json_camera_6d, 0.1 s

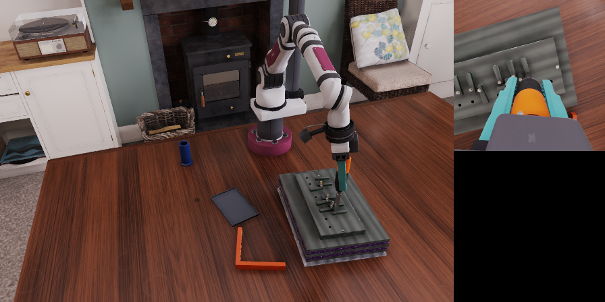R 299 77 950, 22 81 54, -22 58 -78, 30. Camera 1604, -5 -81 -59
{"arm": {"position": [0.299, 0.077, 0.950], "rotation": [0.950, -0.055, -0.309, -0.222, 0.579, -0.785], "gripper": 0.030}}

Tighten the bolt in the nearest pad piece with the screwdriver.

{"arm": {"position": [0.300, 0.078, 0.951], "rotation": [0.950, -0.054, -0.308, -0.221, 0.583, -0.782], "gripper": 0.000}}
